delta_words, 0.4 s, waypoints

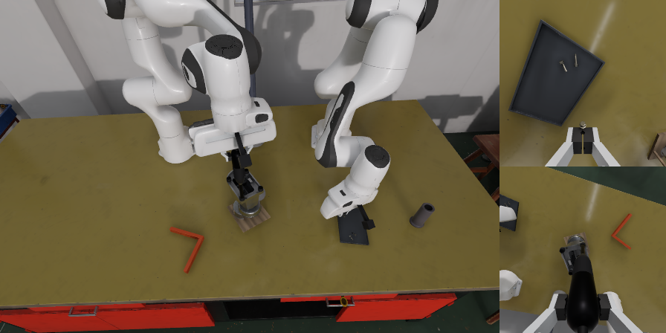R -54 492 489, 0 100 0, -96 0 -28, 33. L 288 808 505, -12 99 0, -91 -11 -41, 2. Camera 884, -3 74 67, 100 4 0

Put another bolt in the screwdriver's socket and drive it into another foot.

R down 5 tipaway 0 close 32 L left 12 up 17 away 5 tipaway 4 ccw 26 tipleft 4 close 1
